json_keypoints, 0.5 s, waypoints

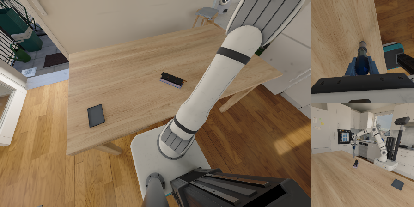R 343 -474 955, 0 -1 -100, -98 19 0, 29. Base. Camera -13 126 1418, 48 -18 -86, -35 -94 0
{"arm": {"points": [342.9, -473.2, 1075.1, 367.2, -478.7, 955.2, 319.2, -469.6, 955.0]}, "base": [0.0, 0.0, 0.000]}

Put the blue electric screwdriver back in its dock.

{"arm": {"points": [342.0, -473.0, 1059.5, 352.4, -476.0, 939.6, 332.3, -472.2, 939.5]}}
